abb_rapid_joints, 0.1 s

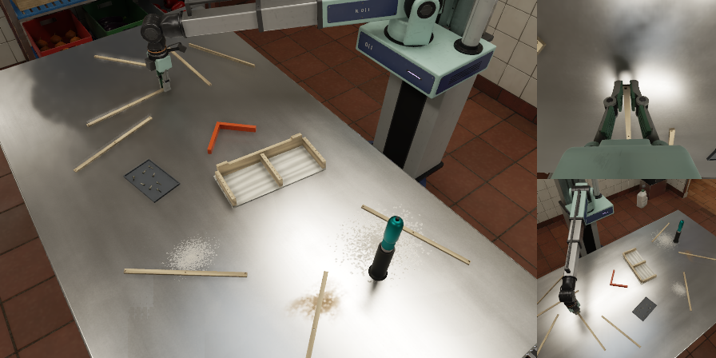R joints 33 84 169 217 0 -84 -39, 751 -463 15, 0 -1 -100, -11 99 -1, 11. Torso joints 605. Base. Camera 1202 821 987, -38 -54 -75, -82 58 0
MoveAbsJ [33.4,83.7,168.8,217.2,0.0,-83.8,-39.5], vmax, fine, tool0;
g_MoveTo 11.2;
Set_torso [605.0];
Set_base [0.0,0.0,0.0];

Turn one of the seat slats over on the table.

MoveAbsJ [33.2,84.2,169.4,217.8,-0.5,-84.8,-39.3], vmax, fine, tool0;
g_MoveTo 9.1;
